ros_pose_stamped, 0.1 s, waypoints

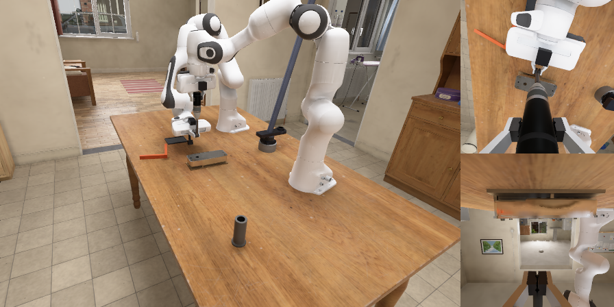R 400 -80 116, 1 98 -21, -100 1 1, 2. L 401 -71 307, -1 0 -100, -97 -24 1, 37. Camera 879 1028 630, -47 -76 -45, -87 50 6
right_pose: {position: {x: 0.3997, y: -0.0800, z: 0.1164}, orientation: {x: -0.546, y: 0.555, z: 0.444, w: 0.443}}
right_gripper: {position: 0.0020}
left_pose: {position: {x: 0.4008, y: -0.0713, z: 0.3065}, orientation: {x: 0.786, y: -0.618, z: -0.004, w: 0.002}}
left_gripper: {position: 0.0371}

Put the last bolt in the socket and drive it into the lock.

right_pose: {position: {x: 0.3992, y: -0.0798, z: 0.1183}, orientation: {x: -0.550, y: 0.552, z: 0.441, w: 0.445}}
right_gripper: {position: 0.0003}
left_pose: {position: {x: 0.4007, y: -0.0708, z: 0.3035}, orientation: {x: 0.785, y: -0.619, z: -0.001, w: 0.001}}
left_gripper: {position: 0.0271}
